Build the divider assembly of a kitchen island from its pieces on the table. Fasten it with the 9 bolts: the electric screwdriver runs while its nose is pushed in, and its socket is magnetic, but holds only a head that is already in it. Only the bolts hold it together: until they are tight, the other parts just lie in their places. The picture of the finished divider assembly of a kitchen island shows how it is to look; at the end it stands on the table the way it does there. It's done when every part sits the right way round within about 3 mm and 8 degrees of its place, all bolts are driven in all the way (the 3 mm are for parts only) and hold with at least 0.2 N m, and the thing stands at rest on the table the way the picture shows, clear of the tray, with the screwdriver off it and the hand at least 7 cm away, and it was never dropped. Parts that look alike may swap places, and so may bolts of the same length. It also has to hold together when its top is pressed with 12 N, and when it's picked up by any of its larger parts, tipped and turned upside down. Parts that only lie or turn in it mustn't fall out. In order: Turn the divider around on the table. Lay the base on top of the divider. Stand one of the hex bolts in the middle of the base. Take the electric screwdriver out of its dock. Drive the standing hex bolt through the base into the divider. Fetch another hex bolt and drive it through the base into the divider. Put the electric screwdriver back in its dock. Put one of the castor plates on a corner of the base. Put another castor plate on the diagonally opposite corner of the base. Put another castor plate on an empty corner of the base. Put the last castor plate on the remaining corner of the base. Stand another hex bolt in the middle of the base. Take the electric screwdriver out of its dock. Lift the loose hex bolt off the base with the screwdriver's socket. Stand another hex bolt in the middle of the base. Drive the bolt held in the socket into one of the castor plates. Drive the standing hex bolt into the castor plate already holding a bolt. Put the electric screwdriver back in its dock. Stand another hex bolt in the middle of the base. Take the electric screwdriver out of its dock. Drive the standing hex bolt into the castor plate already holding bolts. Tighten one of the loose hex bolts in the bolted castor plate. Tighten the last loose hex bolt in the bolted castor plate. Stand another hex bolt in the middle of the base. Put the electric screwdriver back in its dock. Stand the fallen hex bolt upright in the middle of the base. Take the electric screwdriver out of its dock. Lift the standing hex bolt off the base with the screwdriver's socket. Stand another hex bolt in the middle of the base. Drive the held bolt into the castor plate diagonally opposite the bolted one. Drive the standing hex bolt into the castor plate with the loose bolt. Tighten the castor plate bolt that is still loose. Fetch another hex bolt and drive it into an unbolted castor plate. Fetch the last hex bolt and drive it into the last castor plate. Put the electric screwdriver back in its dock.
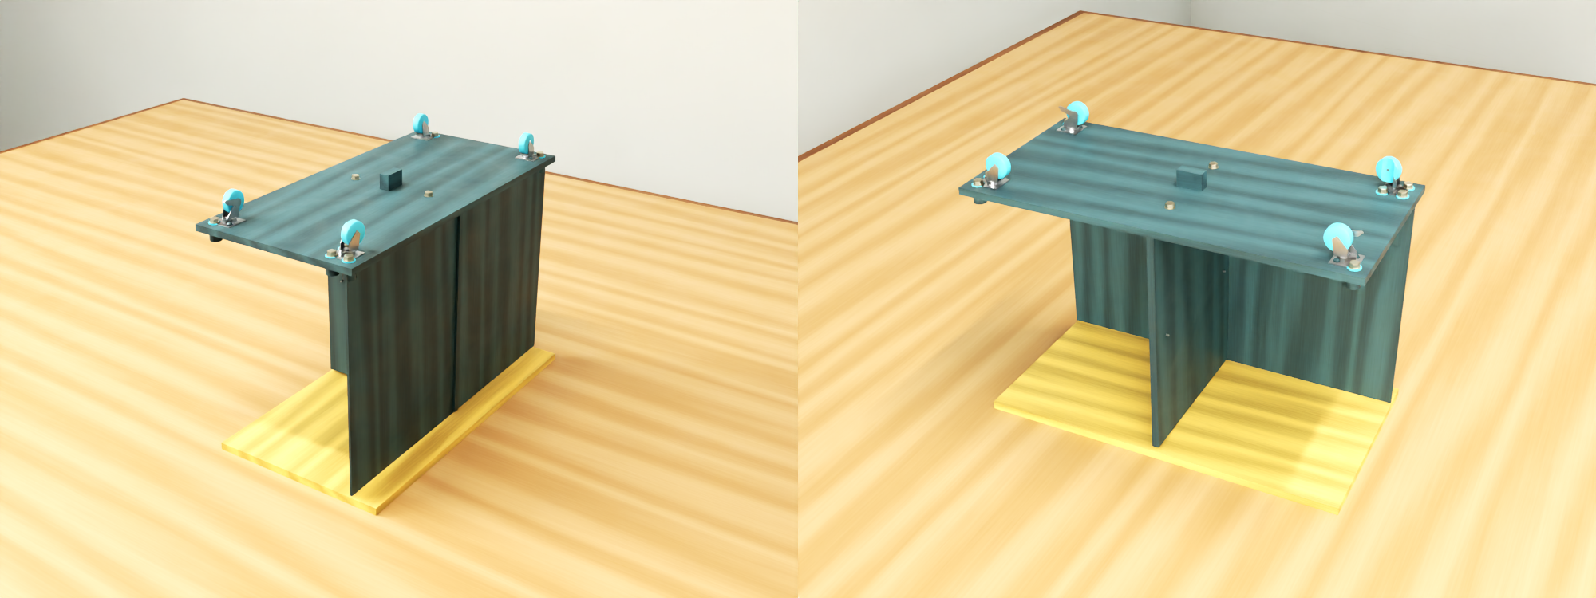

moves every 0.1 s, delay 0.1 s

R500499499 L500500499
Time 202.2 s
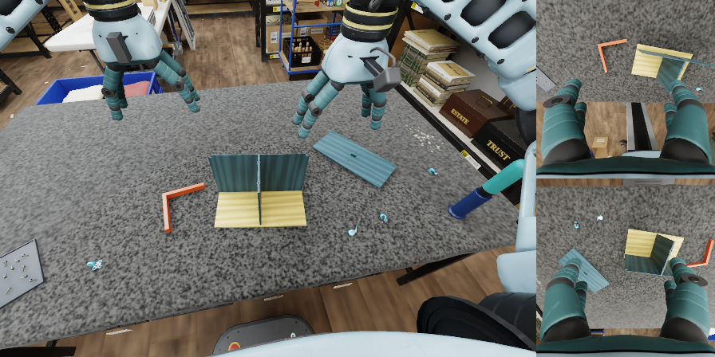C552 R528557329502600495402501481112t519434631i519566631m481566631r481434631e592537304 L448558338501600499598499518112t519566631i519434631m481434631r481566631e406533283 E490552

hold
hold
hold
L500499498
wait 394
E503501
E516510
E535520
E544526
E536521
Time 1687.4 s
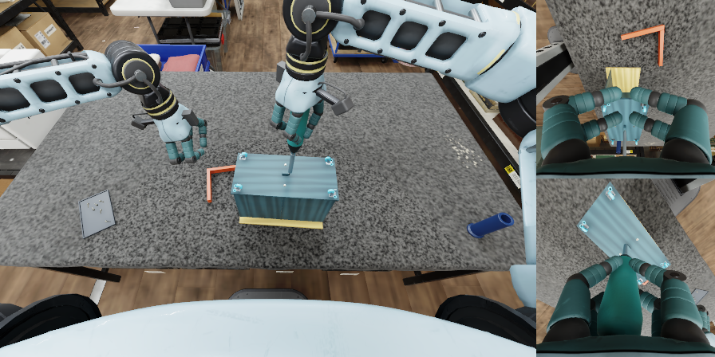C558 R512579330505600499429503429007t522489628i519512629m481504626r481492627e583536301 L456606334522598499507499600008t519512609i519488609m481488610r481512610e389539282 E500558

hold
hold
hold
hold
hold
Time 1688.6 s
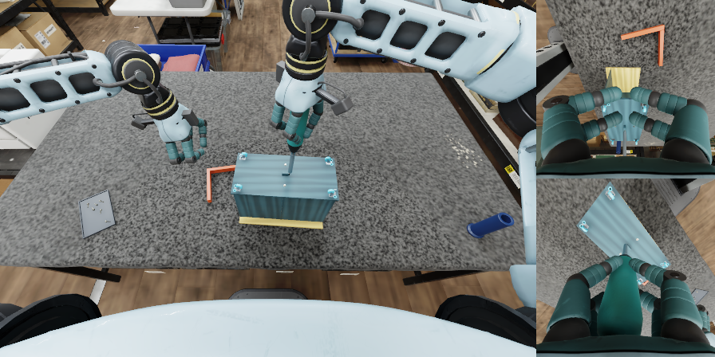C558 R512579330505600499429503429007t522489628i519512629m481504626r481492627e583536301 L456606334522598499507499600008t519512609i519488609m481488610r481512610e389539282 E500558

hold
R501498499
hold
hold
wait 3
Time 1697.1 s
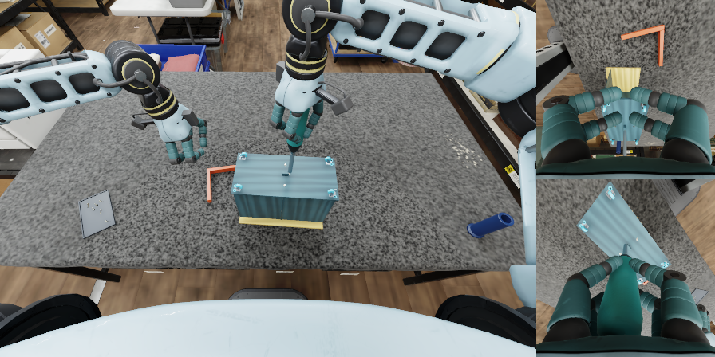C558 R512579330505600499429503429007t522489628i519512629m481504626r481492627e583536301 L456606334522598499507499600008t519512609i519488609m481488610r481512610e389539282 E500558

hold
R500497499
hold
hold
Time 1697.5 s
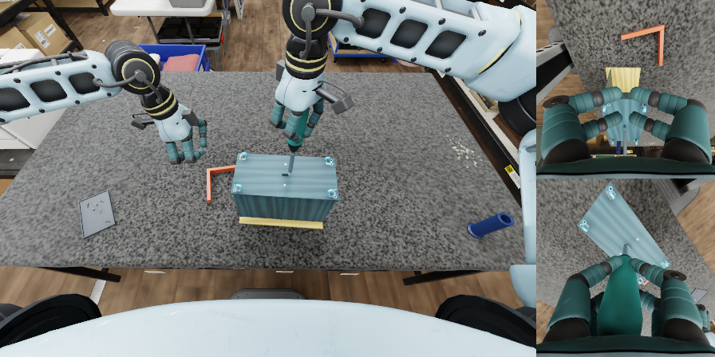C558 R512579330505600499429503430007t522489628i519512629m481504626r481492627e583536301 L456606334522598499507499600008t519512609i519488609m481488610r481512610e389539282 E500558

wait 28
R501499498
hold
R501500498
hold
hold
R500499499
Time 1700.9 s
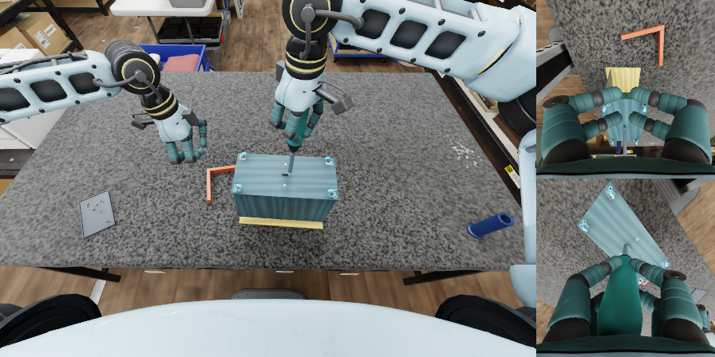C558 R512579330505600499429503429007t522489628i519512629m481504626r481492627e583536301 L456606334522598499507499600008t519512609i519488609m481488610r481512610e389539282 E500558

hold
hold
hold
hold
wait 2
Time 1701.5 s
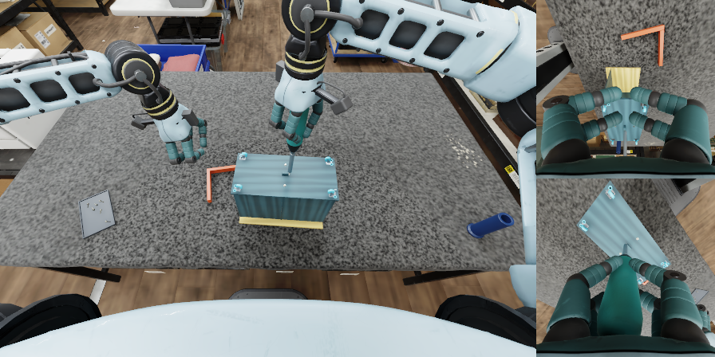C558 R512579330505600499429503429007t522489628i519512629m481504626r481492627e583536301 L456606334522598499507499600008t519512609i519488609m481488610r481512610e389539282 E500558

hold
hold
hold
hold
hold
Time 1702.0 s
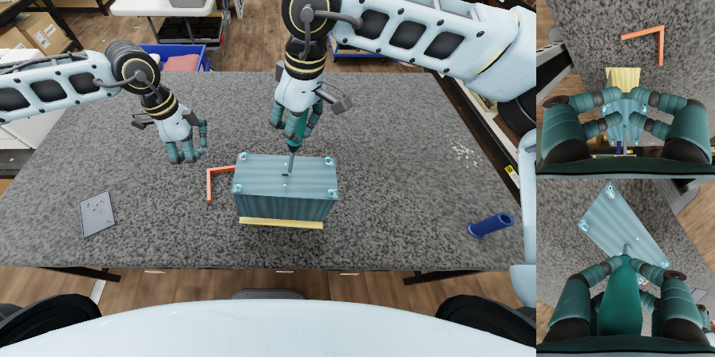C558 R512579330505600499429503429007t522489628i519512629m481504626r481492627e583536301 L456606334522598499507499600008t519512609i519488609m481488610r481512610e389539282 E500558

hold
R501499499
hold
hold
hold
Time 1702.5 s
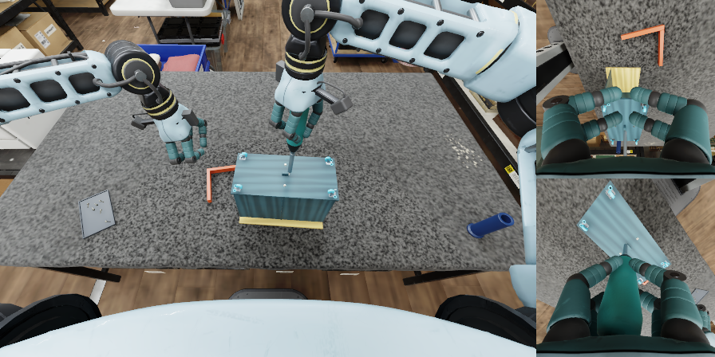C558 R512579330505600499429503429007t522489628i519512629m481504626r481492627e583536301 L456606334522598499507499600008t519512609i519488609m481488610r481512610e389539282 E500558

hold
hold
hold
hold
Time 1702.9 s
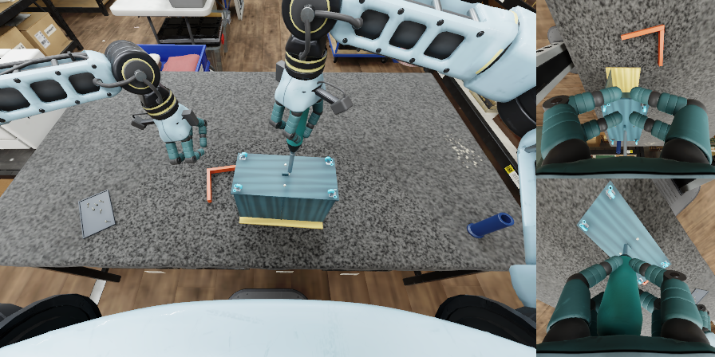C558 R512579330505600499429502429007t522489628i519512629m481504626r481492627e583536301 L456606334522598499507499600008t519512609i519488609m481488610r481512610e389539282 E500558

hold
hold
hold
hold
